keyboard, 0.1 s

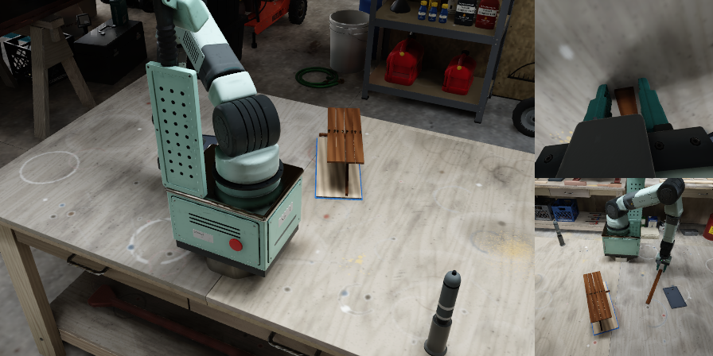R -274 990 1343, 0 100 0, -69 0 73, 37. Camera 1003, -1 58 81, 100 1 0

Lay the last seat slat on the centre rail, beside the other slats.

> d5 r1 w6
